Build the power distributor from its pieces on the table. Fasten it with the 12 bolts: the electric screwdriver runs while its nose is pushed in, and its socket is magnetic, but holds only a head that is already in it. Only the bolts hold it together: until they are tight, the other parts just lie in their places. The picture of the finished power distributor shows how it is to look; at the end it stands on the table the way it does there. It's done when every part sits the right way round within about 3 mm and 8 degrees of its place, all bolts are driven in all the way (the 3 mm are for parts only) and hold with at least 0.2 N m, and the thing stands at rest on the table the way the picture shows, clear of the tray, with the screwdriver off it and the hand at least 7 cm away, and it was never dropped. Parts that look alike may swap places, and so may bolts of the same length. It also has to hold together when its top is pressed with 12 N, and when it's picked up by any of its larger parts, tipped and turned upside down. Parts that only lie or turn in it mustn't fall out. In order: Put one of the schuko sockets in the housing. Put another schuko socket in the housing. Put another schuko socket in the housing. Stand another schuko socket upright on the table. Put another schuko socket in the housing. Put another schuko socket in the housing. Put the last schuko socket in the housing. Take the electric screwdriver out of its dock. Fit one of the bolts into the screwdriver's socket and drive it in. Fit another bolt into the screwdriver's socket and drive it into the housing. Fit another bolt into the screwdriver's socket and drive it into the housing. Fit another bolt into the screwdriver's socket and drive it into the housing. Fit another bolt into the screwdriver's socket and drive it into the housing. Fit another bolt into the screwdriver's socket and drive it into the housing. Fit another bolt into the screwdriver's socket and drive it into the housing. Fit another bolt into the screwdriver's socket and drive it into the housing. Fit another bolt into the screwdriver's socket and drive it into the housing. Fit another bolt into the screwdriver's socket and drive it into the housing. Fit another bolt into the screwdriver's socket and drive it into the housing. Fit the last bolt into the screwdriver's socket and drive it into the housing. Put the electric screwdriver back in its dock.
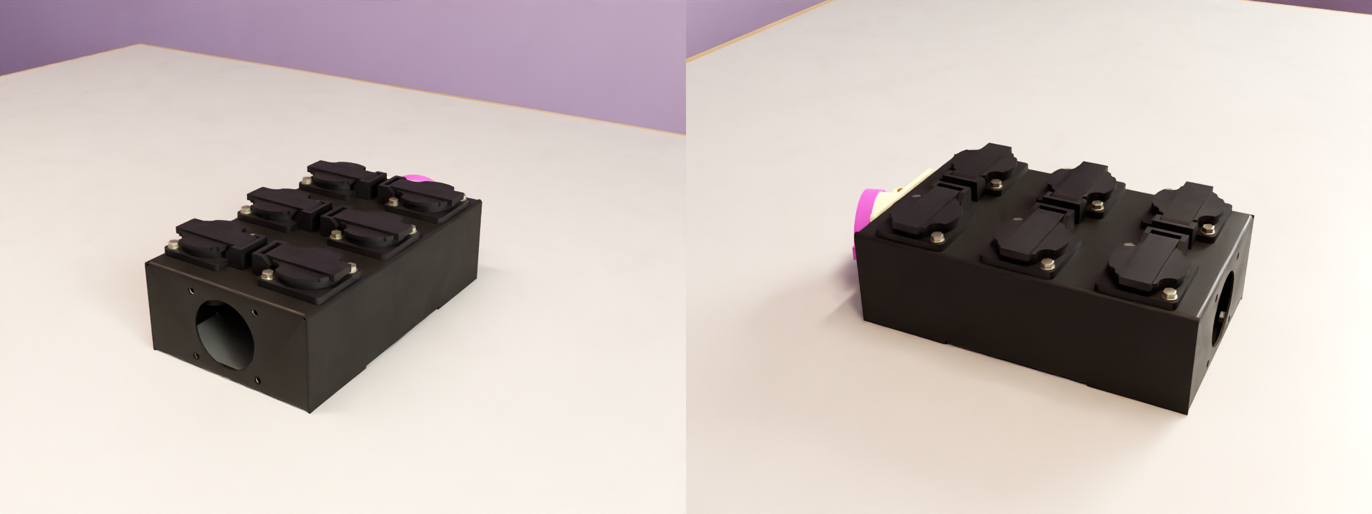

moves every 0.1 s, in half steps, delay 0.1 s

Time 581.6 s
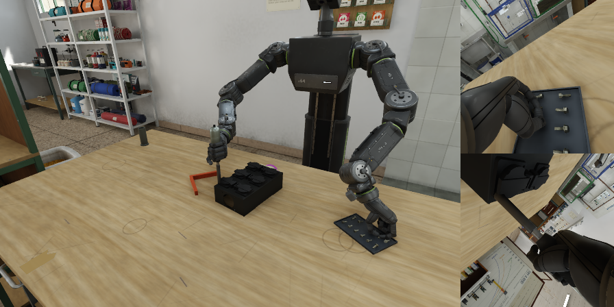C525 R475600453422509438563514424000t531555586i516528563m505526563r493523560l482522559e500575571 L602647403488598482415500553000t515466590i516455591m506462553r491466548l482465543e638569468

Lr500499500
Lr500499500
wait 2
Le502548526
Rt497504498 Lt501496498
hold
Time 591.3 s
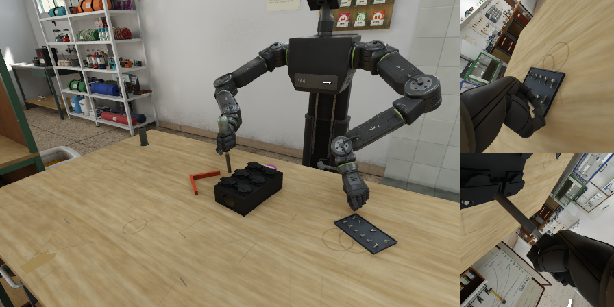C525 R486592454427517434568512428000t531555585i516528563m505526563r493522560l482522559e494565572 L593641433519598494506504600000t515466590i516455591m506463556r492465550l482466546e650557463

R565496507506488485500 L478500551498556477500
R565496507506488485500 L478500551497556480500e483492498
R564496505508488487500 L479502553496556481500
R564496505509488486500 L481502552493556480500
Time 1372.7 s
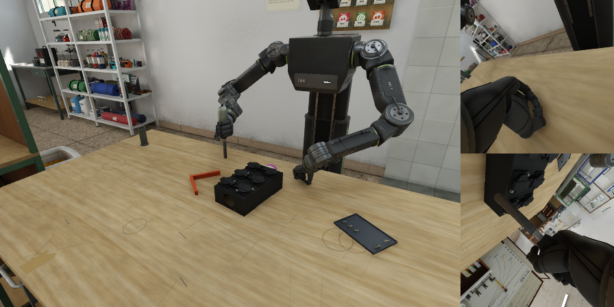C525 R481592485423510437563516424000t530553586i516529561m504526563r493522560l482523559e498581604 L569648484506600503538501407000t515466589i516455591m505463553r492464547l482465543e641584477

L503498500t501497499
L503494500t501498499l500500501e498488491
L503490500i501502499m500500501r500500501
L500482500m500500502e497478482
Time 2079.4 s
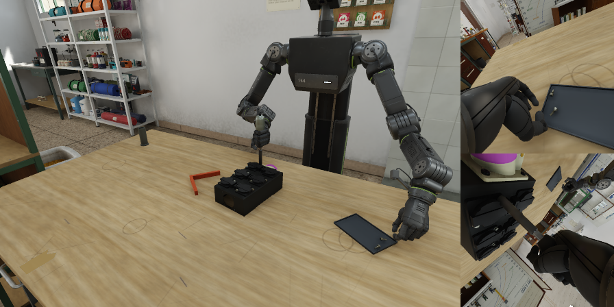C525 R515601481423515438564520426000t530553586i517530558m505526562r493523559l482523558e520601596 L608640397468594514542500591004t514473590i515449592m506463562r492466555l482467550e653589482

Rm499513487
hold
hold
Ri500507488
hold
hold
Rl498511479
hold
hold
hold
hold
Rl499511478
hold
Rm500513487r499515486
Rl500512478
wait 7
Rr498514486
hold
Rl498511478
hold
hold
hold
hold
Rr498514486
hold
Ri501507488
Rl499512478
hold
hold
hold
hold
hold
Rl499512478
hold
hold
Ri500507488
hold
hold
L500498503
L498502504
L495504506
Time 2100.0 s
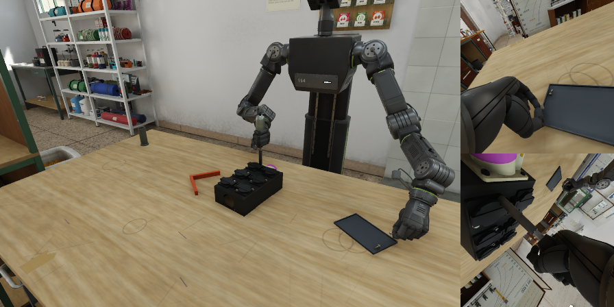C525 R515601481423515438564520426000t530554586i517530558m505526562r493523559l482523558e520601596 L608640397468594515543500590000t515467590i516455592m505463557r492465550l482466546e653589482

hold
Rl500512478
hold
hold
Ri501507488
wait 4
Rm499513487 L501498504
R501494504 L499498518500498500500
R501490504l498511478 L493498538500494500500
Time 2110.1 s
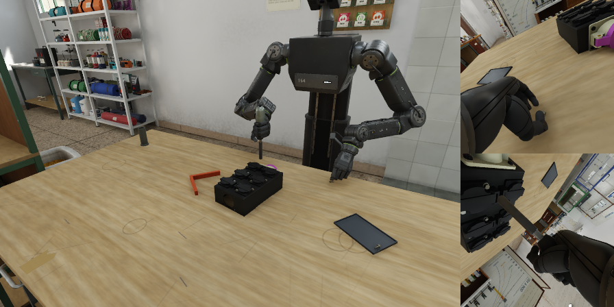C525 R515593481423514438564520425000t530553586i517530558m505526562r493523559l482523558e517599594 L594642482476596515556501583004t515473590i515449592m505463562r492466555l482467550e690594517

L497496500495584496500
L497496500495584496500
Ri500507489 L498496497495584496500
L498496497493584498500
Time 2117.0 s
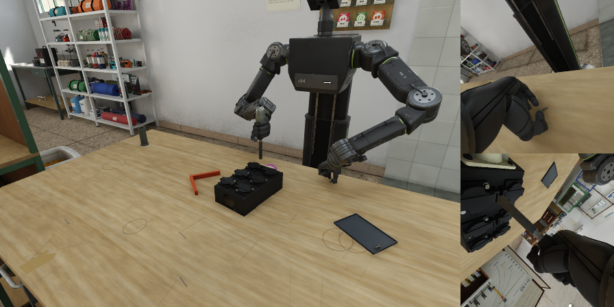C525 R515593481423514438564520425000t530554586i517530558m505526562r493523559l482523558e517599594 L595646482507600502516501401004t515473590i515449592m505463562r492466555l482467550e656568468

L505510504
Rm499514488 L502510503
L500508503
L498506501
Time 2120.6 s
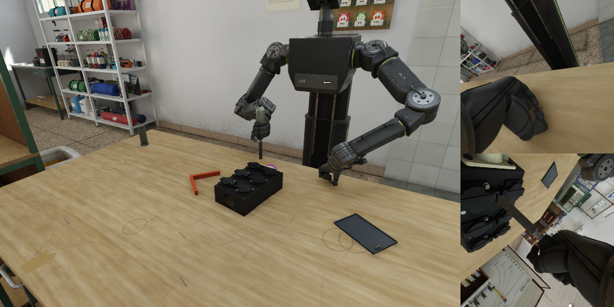C525 R515593481423514438564520425000t530553586i517530558m505526562r493523559l482523558e517599594 L595648482507600502516501401002t515471590i515450591m505463562r492466555l482467550e656569469

Li501504498m500500497r500500497
L501500502t500497499m500500497l501500498
Li500502500r500500498
Lt500498500m500500497r500500498l500500498
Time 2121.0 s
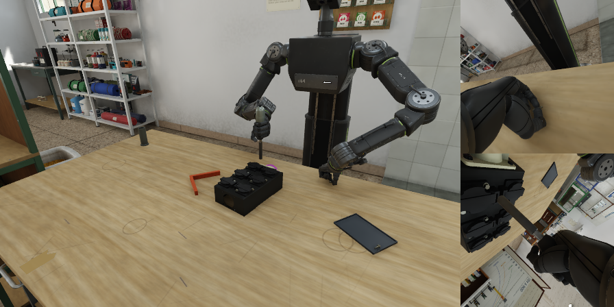C525 R515593481423514438564520425000t530553586i517530558m505526562r493523559l482523558e517599594 L595648482507600502516501401000t515467588i516454590m505463558r492467552l483467547e656569469

Ri500507487 L500502503i500503499r500500498l500500498
Lt501497500i501503499m500500498r500500498
Lm500500498r500500498l500500498
L501500502m500500498l500499498
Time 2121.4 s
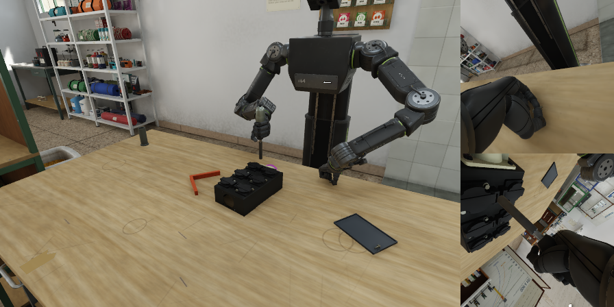C525 R515593481423514438564520425000t530554586i517530558m505526562r493523559l482523558e517599594 L595648482507600502516501401000t515467589i517455590m505463554r492467549l482467544e656569469

Lt500497499i500503499m500499498r500499498
hold
Ll500499499
Lr499499499
Rm499513487
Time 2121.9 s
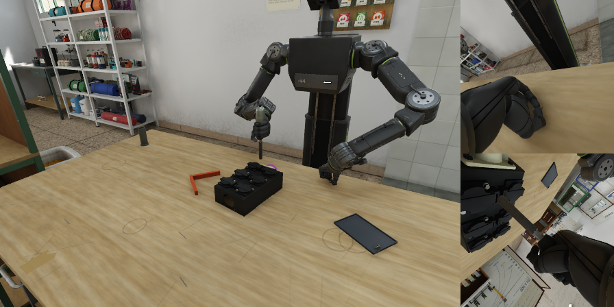C525 R515593481423514438564520425000t530554586i517530558m504526562r493523559l482523558e517599594 L595648482507600502516501401000t515467589i516454590m505462553r491465547l482465543e656569469

Lr499499500
Lr500499500
hold
Le518552534
hold
Li501504498
L504500502497500500500
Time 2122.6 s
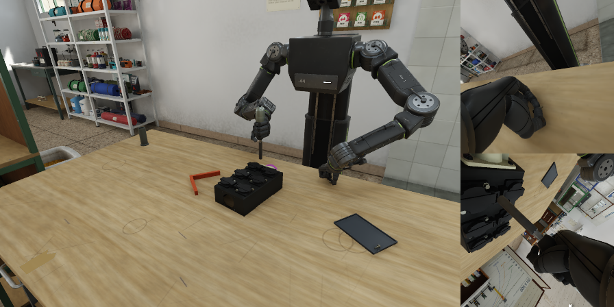C525 R515593481423515438564520425000t530554586i517530558m504526562r493523559l482523558e517599594 L595648482507600502516501401000t515467589i516454591m505462553r492464547l482465543e658575473

Rm500513487 L501498502r500499500
L501496502t500498500i500503499
L501492502i500502499m500500501r500500501l500500501e497490492
L500488503
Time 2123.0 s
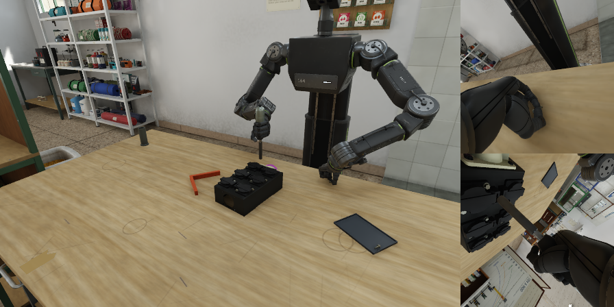C525 R515593481423515438564520425000t530554586i517530558m505526562r493523559l482523558e517599594 L595648482507600501516500401000t515467590i516454591m505462553r492464547l482465543e658575472

L497482502m500501502r500501501l500500502e494478485
L488476501t500499500r500501501e487474482
L482472499m500500502
L479470498r500500501l501501501e480476483
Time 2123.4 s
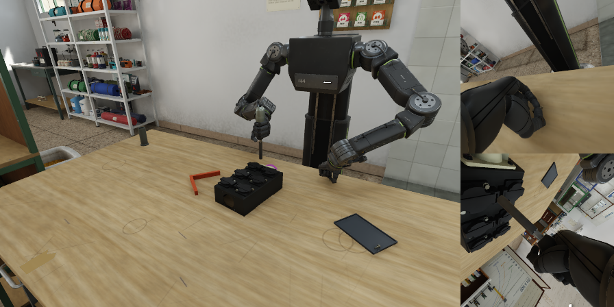C525 R515593481423514438564520425000t530554586i517530558m505526562r493523559l482523558e517599594 L593644482507600501516500401000t514467590i516454591m505463555r492465549l482465545e657571470

L483476498t500498499
L490484500m500500501r500500501
L496492501
hold
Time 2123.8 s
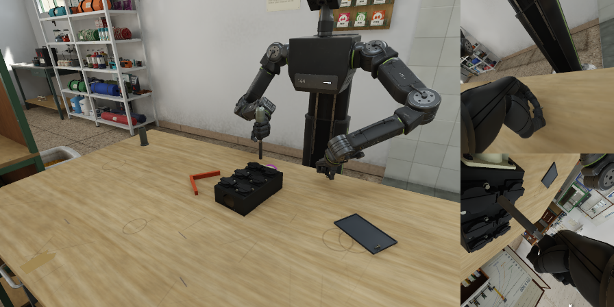C525 R515593481423515438564520425000t530554586i517530558m505526562r493523559l482523558e517600594 L591641481507600501516500401000t514467590i516454591m505463556r492465550l482466545e656569468

hold
Ri500507488
hold
hold
hold
hold
hold
hold
hold
Ri501507488
hold
hold
hold
hold
Rr498514485
hold
hold
Ri500507488
hold
hold
hold
hold
hold
hold
hold
Rr498515486
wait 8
Rr499514486
hold
hold
hold
hold
hold
hold
R503498500 L500498503500498503500
R512496496502496493500 L497498502497492510500
R524496489504492489500r498514486 L492500503494486519500
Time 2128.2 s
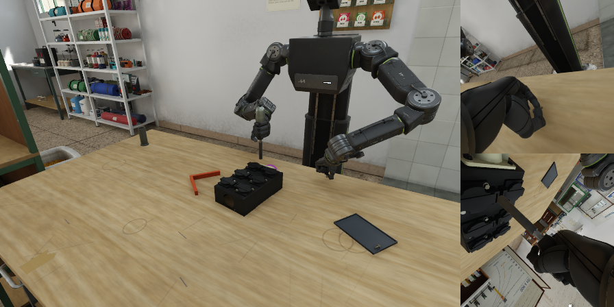C525 R516594480424516437565519426000t530554586i517530558m505526562r493523559l482523558e517600594 L590641481505600501518500402000t514466590i516454591m505463556r492465550l482466545e656569468

R534496485506488485500 L486500505493478530500
R539496479507484482500 L480502507490470540500
R545494474512482479500 L479502508486466545500
R553492468512478476500 L476500508483464548500
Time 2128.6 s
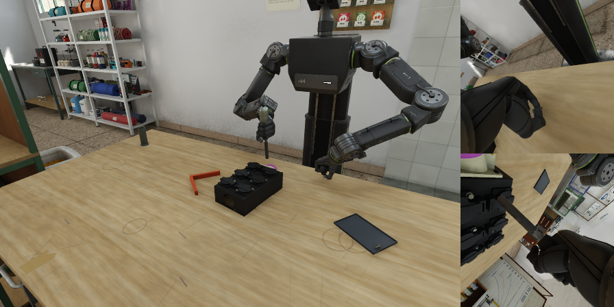C525 R522594477430525433571516432000t530554586i517530558m505526562r493523559l482523558e516598589 L587642482486599495532499405000t514466590i516454591m505463556r492465550l482466545e665569471

R559492466515476474500 L476500508479464548500
R564494465515476474500 L474502509477464547500
R564492465517476472500 L474502509473464545500t501499500
R565492467518476474500 L473502510472464543500
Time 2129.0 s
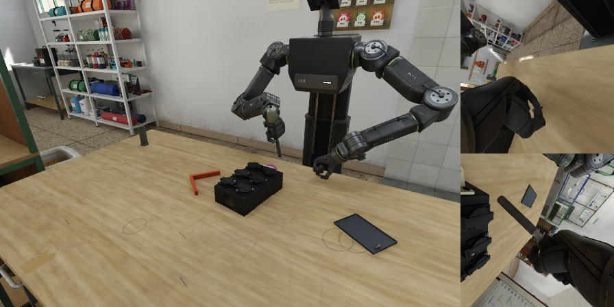C525 R533593470444540427582511443000t530554586i517530558m505526562r493523559l482523558e514594580 L582642482465591477551498414000t515466590i516454591m505463556r492465550l482466545e674570475

R559498469517476475500 L471500514471464544500
R557506470516478478500 L469498518471466544500
R551514472514480479500 L467498519468466544500
R548522474516482481500 L468498517465466541500
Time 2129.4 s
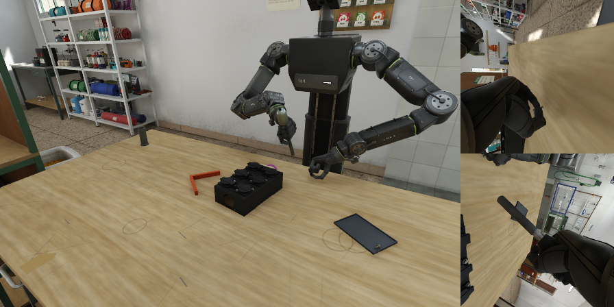C525 R544596464461554426590504456000t530554586i517530558m505526562r493523559l482523558e514591572 L575642484450572452569500428000t515466590i516455591m505463556r492465550l482466545e680579484

R537538480512484483500 L473502510465464533500
R531552485510486487500 L480508507467466527500
R526562488510490490500 L492518509476476518500t499499500
R526562491508492491500i501507488 L500524510486486511500
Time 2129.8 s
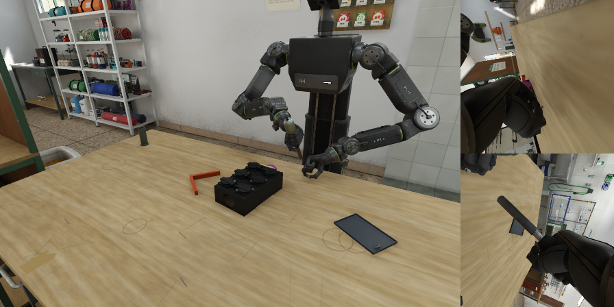C525 R549603461470561427593500462000t530554586i517530558m505526562r493523559l482523558e515590568 L572643484450557435580501439000t515466590i516455591m505463556r492465550l482466545e682595507

R524558495507492492500 L503522508
R522552499505494494500 L504516505
R521546504505494496500
R520542510503496498500r498514486 L501504504t500499499
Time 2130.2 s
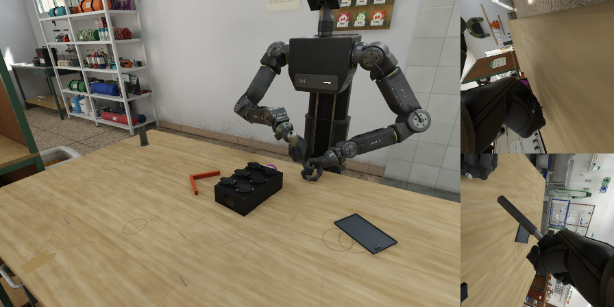C525 R554614460475565428594498466000t530553586i517530558m505526562r493523559l482523558e518592567 L572646485450554432581501441000t514466590i516455591m505463556r492465550l482466545e682598512

R518536514 L501502504
R518534517 L501502504
R516528518502500499500
R514524519
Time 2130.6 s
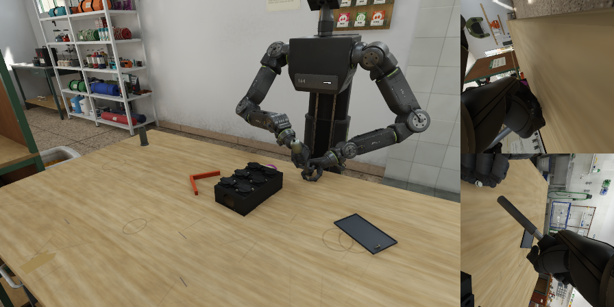C525 R556620462476565428594498467000t530553586i517530558m505526562r493523559l482523558e520594569 L573646485450553432581501441000t514466590i516455591m505463556r492465550l482466545e682598513

R513522518
R512520516i500507488
R510512513
R504506509
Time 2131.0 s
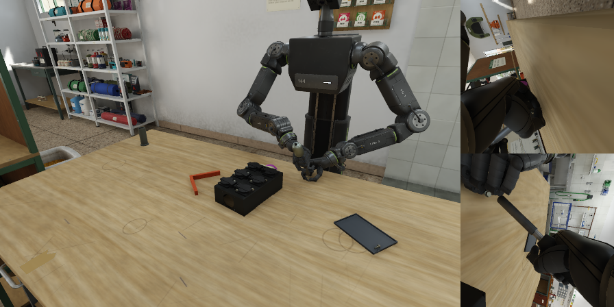C525 R558624464476565428594498467000t530554586i517530558m505526562r493523559l482523558e521596571 L573646485450554432581501441000t514466590i516455591m505463556r492465550l482466545e682598513

hold
R500498503
hold
hold
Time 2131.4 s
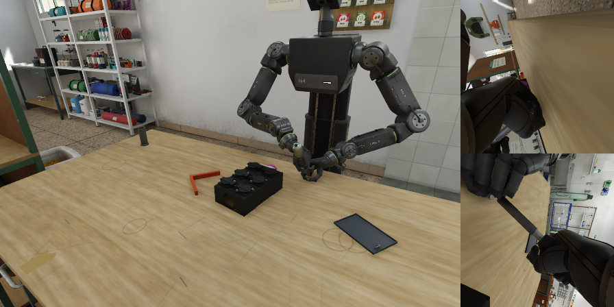C525 R558624464476565428594498467000t530554586i517530558m505526562r493523559l482523558e521596572 L572646485450554432581501441000t514466590i516455591m505463556r492465550l482466545e682598513

hold
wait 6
Lt501499500
hold
hold
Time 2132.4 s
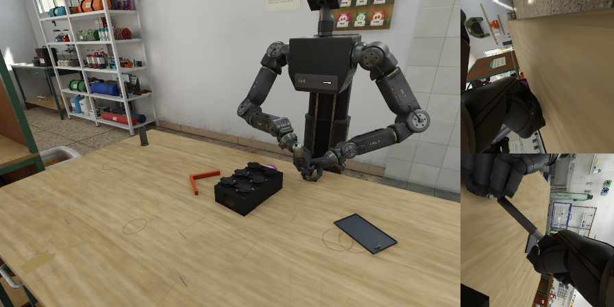C525 R558624464476565428594498467000t530554586i517530558m505526562r493523559l482523558e521596571 L573646485450554432581501441000t514466590i516455591m505463556r492465550l482466545e682598513

hold
hold
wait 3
Lt500498499
hold
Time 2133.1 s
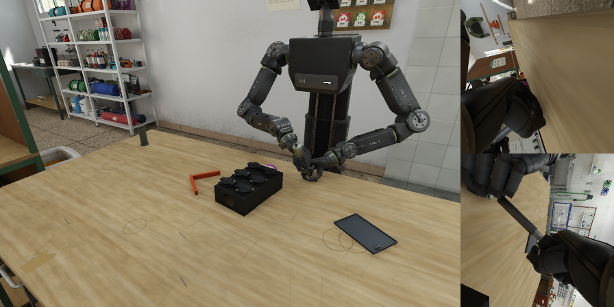C525 R558624464476565428594498467000t530554586i517530558m505526562r493523559l482523558e521596571 L573646485450554432581501441000t515466590i516455591m505463556r492465550l482466545e682598513

hold
hold
Ri501507488
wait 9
Ri500507488
hold
hold
Li500503499m500500501
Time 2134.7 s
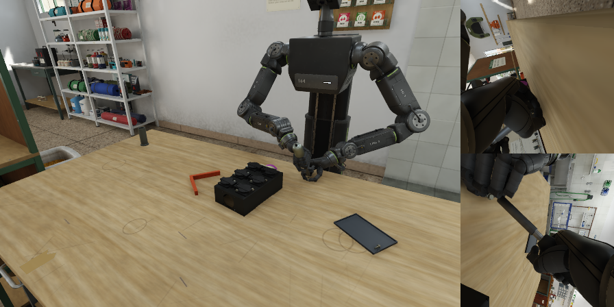C525 R558624464476565428594498467000t530554586i517530558m505526562r493523559l482523558e521596571 L572646485450554432581501441000t515466590i516455591m505463556r492465550l482466545e682598513

Lt501495498i501505498m500500499
Lt501495497m500500498r500499498l500499499
Lt501494497i501505497
L498498501m500500498l500500498
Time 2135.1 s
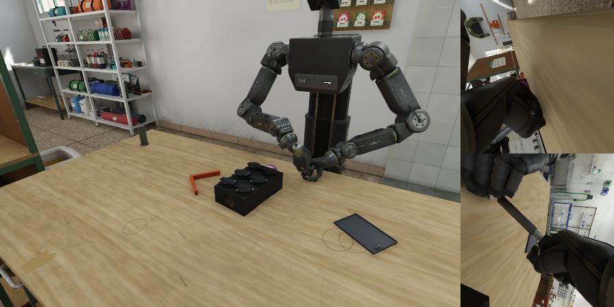C525 R558624464476565428594498467000t530554586i517530558m505526562r493523559l482523558e521596571 L572646485450554432581501441000t515466590i516455591m506463555r492464549l482465545e682598513

Li501506497r499499498l500500498
hold
Lm500499499l500499499
hold
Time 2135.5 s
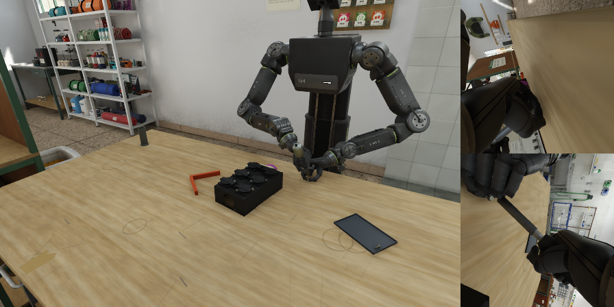C525 R558624464476565428594498467000t530554586i517530558m505526562r493523559l482523558e521596571 L572646485450554432581501441000t515466590i516455591m506463553r491464547l482465543e682598513

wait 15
Ri501507488
hold
hold
hold
hold
hold
hold
hold
hold
hold
Ri500507488m500514488
hold
hold
hold
hold
hold
Rm499513487
hold
hold
hold
hold
hold
hold
hold
hold
hold
hold
Rm500513487
hold
hold
hold
hold
hold
hold
hold
Ri501507488
hold
hold
hold
hold
hold
hold
hold
hold
hold
Ri500507488
hold
hold
hold
hold
hold
hold
Rr498515487 Li501506496
hold
hold
hold
